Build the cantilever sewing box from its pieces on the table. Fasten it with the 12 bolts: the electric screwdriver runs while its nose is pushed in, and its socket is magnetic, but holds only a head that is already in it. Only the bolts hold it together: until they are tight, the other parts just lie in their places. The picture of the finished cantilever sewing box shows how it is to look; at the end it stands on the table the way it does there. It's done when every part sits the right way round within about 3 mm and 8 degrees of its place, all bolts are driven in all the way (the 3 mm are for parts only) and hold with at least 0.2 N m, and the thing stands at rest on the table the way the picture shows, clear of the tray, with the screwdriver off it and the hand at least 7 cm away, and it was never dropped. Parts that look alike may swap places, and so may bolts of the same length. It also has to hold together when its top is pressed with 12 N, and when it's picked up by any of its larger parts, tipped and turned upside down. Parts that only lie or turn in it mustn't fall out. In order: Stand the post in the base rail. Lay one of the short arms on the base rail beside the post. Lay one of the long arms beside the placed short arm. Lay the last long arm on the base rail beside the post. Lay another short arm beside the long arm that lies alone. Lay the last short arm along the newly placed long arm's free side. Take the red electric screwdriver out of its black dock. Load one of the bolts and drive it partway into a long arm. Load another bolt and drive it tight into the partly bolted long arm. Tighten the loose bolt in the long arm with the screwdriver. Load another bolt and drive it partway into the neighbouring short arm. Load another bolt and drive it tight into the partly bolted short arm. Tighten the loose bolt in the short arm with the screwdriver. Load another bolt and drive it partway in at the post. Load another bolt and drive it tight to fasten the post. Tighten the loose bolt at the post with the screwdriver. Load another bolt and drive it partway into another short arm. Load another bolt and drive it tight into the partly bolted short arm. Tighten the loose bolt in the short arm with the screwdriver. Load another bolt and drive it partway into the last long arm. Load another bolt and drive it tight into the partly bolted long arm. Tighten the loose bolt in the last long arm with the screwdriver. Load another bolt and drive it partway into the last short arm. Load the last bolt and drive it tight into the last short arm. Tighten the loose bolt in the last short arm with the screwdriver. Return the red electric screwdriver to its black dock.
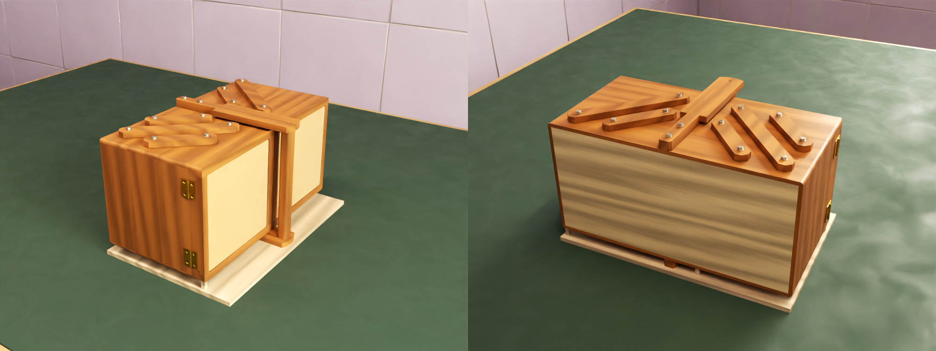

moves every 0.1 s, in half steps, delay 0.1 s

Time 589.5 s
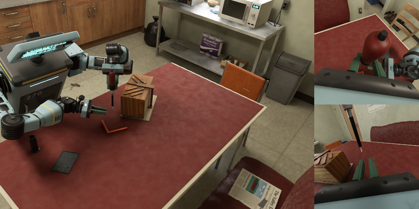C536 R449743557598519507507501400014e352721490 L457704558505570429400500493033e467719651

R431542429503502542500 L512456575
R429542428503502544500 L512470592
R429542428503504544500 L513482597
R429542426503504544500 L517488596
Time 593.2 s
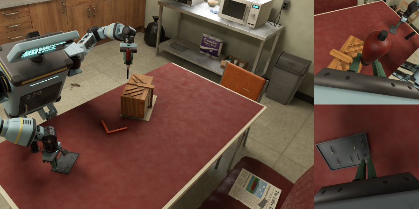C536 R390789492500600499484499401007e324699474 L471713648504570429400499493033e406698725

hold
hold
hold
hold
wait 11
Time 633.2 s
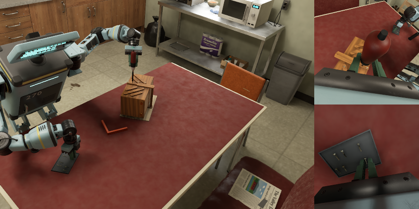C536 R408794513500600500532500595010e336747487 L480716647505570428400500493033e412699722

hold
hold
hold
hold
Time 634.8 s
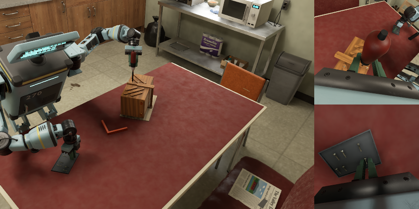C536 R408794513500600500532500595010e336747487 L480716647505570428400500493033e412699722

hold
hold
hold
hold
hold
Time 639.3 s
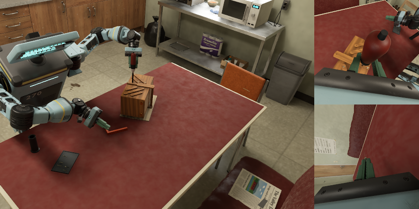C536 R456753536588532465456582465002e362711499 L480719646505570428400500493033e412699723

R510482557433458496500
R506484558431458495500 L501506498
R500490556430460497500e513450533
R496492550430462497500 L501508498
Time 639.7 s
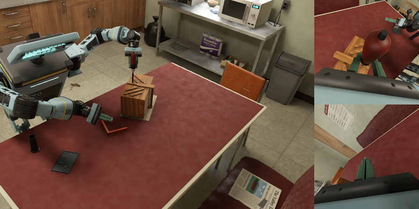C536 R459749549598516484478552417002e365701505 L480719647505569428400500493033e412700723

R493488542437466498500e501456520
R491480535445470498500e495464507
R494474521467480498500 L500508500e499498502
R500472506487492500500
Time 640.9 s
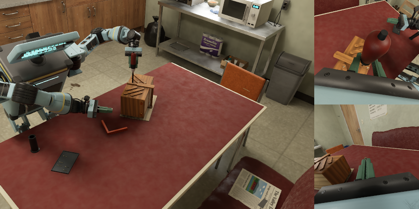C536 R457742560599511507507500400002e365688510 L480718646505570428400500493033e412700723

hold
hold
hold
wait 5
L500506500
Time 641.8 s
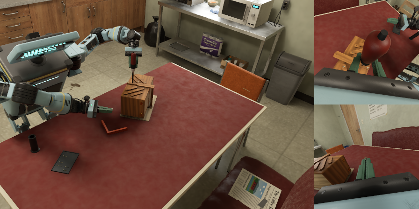C536 R457742560599511507507500400002e365688510 L480718646505570428400500493033e412700723

L500508500
L500508500
L501510498
hold
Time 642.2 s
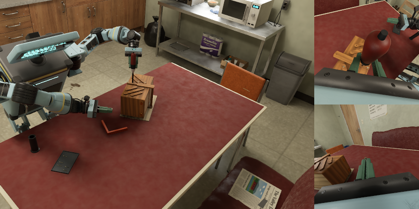C536 R457742560599511507507500400002e365688510 L480719647505569428400500493033e412700723

hold
hold
hold
hold
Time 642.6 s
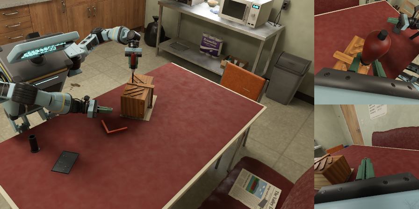C536 R457742560599511507507500400002e365688510 L480719646505569428400500493033e412700723

L500506500
L500508500
hold
hold
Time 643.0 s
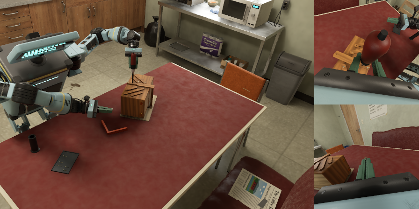C536 R457742560599511507507500400002e365688510 L480719647505569428400500493033e412700723

hold
hold
hold
L501508498
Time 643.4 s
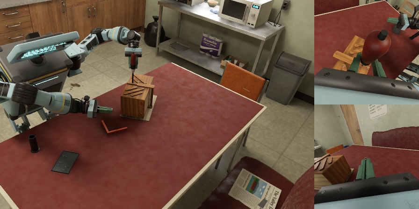C536 R457742560599511507507500400002e365688510 L480719647505569428400500493033e412700723

hold
L501508498
hold
L500508500
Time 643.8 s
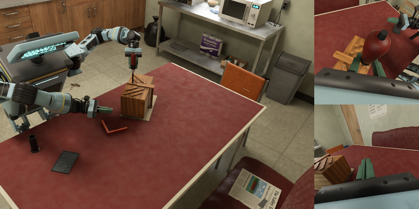C536 R457742560599511507507500400002e365688510 L480720647505569428400500493033e412700723

hold
L501510498
hold
hold
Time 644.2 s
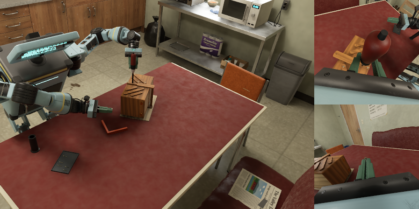C536 R457742560599511507507500400002e365688510 L480720647505569428400500493033e412700723

L500508500
hold
L502508501
hold
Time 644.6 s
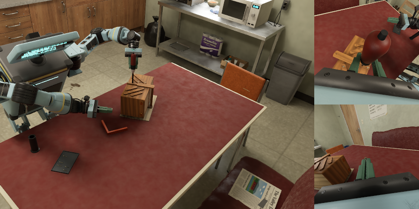C536 R457742560599511507507500400002e365688510 L480720647505569428400500493033e412700723

hold
hold
hold
hold
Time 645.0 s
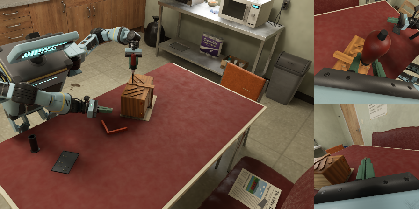C536 R457742560599511507507500400002e365688510 L480720647505569428400500493033e412700723

hold
L500510500
hold
hold
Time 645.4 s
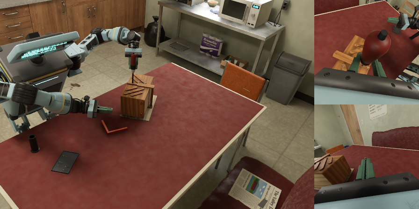C536 R457742560599511507507500400002e365688510 L480720647505569428400500493033e412700723

L501508498
hold
hold
L501508498
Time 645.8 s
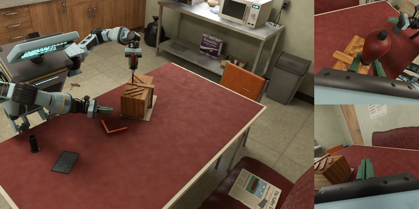C536 R457742560599511507507500400002e365688510 L480720647505569428400500493033e412700723

hold
hold
hold
hold
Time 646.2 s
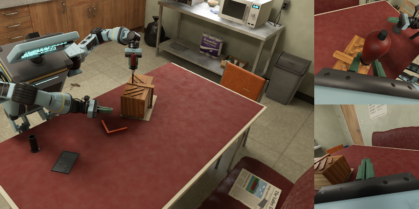C536 R457742560599511507507500400002e365688510 L480720647505569428400500493033e412700723

hold
hold
hold
hold
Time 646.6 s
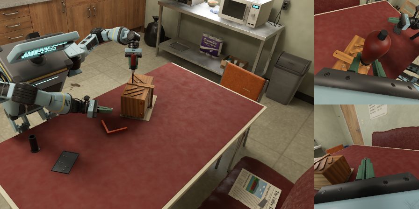C536 R457742560599511507507500400002e365688510 L480720647506569428400500493033e411700723

hold
hold
hold
hold
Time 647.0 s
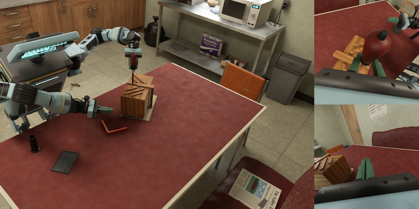C536 R457742560599511507507500400002e365688510 L480720647505569428400500493033e412700723

hold
hold
hold
hold
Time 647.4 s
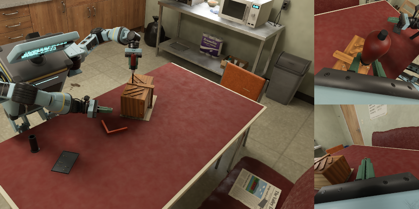C536 R457742560599511507507500400002e365688510 L480720647505569428400500493033e412700723

hold
hold
hold
L501506498
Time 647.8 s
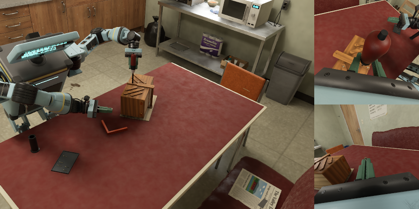C536 R457742560599511507507500400002e365688510 L480720647505569428400500493033e412700723

L501498498
L499490497
L496480499
L491468501
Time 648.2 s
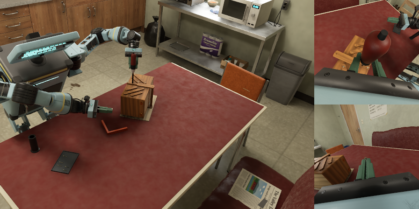C536 R457743560599511507507500400002e365688509 L480720646505570429400500493033e412700723

L476474506
L462490509
L467502509
R500500500 L483508504
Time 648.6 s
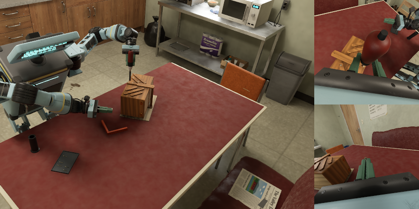C536 R457742560599511507507500400002e365688509 L474715648505570428400500493033e408699724

L496508500
L501506498
L500504500
L497504501
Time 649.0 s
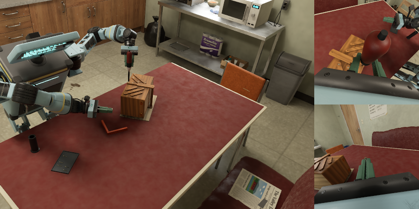C536 R457742560599511507507500400002e365688509 L473717648505570428400500493033e406699724

L499504502
L500504500
R500500500 L500506500
L500510500
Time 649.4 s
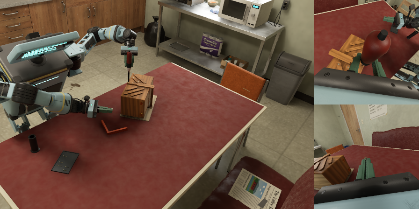C536 R457742560599511507507500400002e365687510 L473718648505570428400500493033e406699725

L500510500
L501508498
L501508498
L500508500
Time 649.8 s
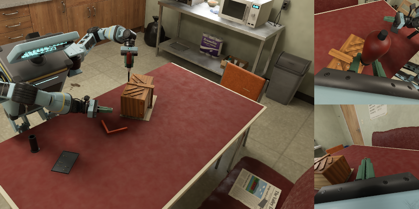C536 R457742560599511507507500400002e365688510 L473718648505569428400501493033e405700725

L499506502
L498504499
hold
L501504498
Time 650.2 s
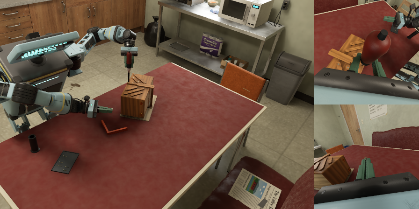C536 R457742560599511507507500400002e365688510 L473719648505569428400501493033e405700725

L503506499
L500508500
L500510500
hold
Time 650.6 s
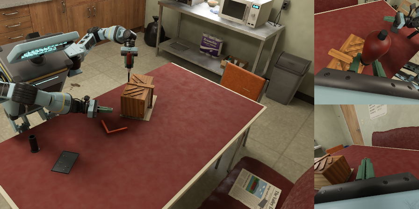C536 R457742560599511507507500400002e365687510 L473719648505569428400500493033e406700725

L500506500
hold
hold
hold
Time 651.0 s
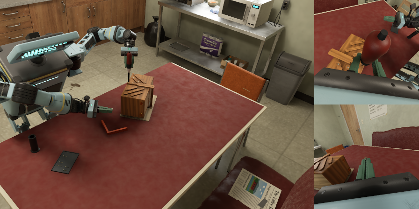C536 R457742560599511507507500400002e365688510 L473719648505569428400500493033e405700725

L500508500
hold
hold
hold
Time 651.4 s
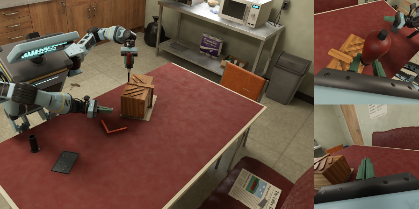C536 R457742560599511507507500400002e365688510 L473719648505569428400500493033e405700725

L500508500
hold
hold
hold
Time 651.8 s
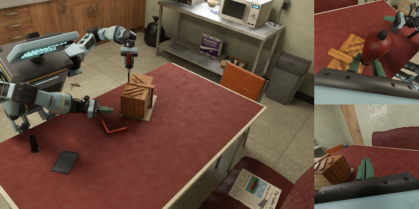C536 R457742560599511507507500400002e365688510 L473720648505569428400501493033e405700725

hold
hold
hold
L500508500
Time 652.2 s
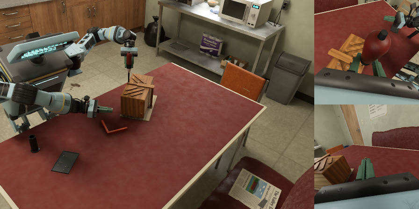C536 R457742560599511507507500400002e365688510 L473720648505569428400501493033e405700725

hold
L500508500
hold
hold
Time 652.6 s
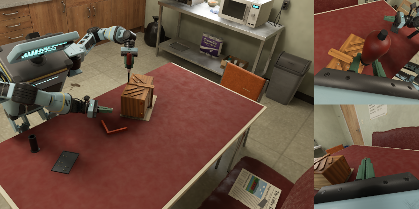C536 R457742560599511507507500400002e365687510 L473720648505569428400501493033e405700725

hold
L500508500
hold
hold
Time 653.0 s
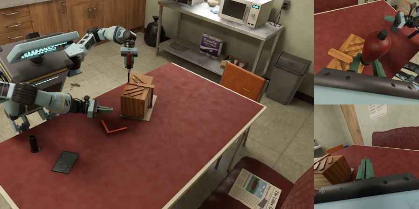C536 R457742560599511507507500400002e365688510 L473720648505569428400501493033e405700725

hold
hold
hold
L501508498
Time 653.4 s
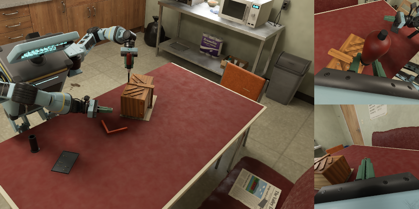C536 R457742560599511507507500400002e365688510 L473720648505569428400501493033e405700725

hold
hold
L500506500
hold
